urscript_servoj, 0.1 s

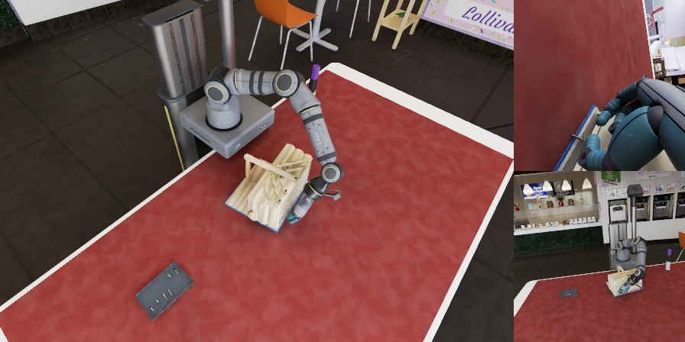R joints -25 67 -42 73 -4 64 72, 507 -121 33, -43 -9 -90, 20 -98 0, 6, tips 14 26 91, 15 53 92, 5 37 62. Torso joints 517. Base. Camera 759 -592 946, -40 46 -79, 74 67 1
servoj([-0.4371, 1.1726, -0.7258, 1.2717, -0.0632, 1.1100, 1.2582])
rq_move(236)
set_thumb([0.014, 0.026, 0.091])
set_index([0.015, 0.053, 0.092])
set_middle([0.005, 0.037, 0.062])
set_torso([0.517])
set_base([0.000, 0.000, 0.0000])

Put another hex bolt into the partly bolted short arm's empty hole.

servoj([-0.4358, 1.1792, -0.7238, 1.2818, -0.0620, 1.0944, 1.2621])
rq_move(240)
set_thumb([0.015, 0.028, 0.090])
set_index([0.015, 0.051, 0.091])
set_base([0.000, 0.000, 0.0001])
